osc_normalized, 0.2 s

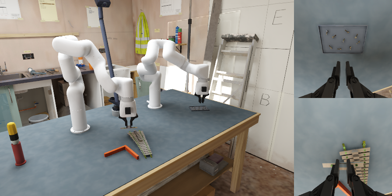R 339 -117 81, 0 -1 -100, 55 83 0, 17. L 380 545 95, 0 0 -100, 58 82 0, 13. Camera 1304 -710 613, -75 58 -31, 61 79 -2

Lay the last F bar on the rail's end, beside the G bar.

[-0.042, 0.176, -0.042, -0.007, 0.015, 0.124, 0.81, 0.000, 0.000, 0.000, 0.000, 0.000, 0.000, 0.71]
